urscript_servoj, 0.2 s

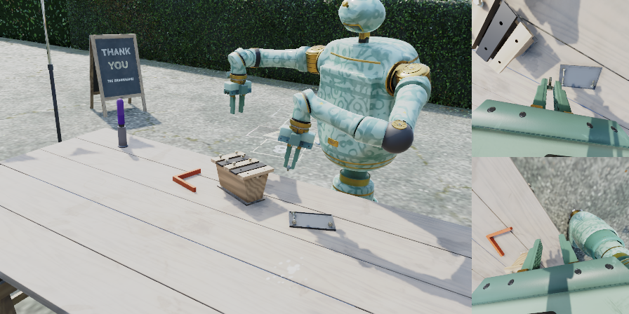R joints 84 66 -74 119 127 -119 -8, 418 -308 236, 0 0 -100, -99 -17 0, 34. L joints 72 37 -71 113 104 -118 153, 464 140 174, 16 -3 -99, -69 72 -14, 14. Torso joints 323. Base. Camera 1235 1123 692, -46 -80 -38, -87 48 4
servoj([1.4689, 1.1495, -1.2864, 2.0693, 2.2190, -2.0695, -0.1397]) # right
rq_move(177) # right
servoj([1.2576, 0.6430, -1.2366, 1.9691, 1.8143, -2.0514, 2.6764]) # left
rq_move(224) # left
set_torso([0.323])
set_base([0.000, 0.000, 0.0000])

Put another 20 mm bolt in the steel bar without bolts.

servoj([1.4660, 1.1498, -1.2860, 2.0693, 2.2161, -2.0665, -0.1417]) # right
servoj([1.2997, 0.4620, -1.3155, 1.8724, 1.6865, -2.1488, 2.7278]) # left
rq_move(254) # left
set_base([0.000, 0.000, -0.0004])
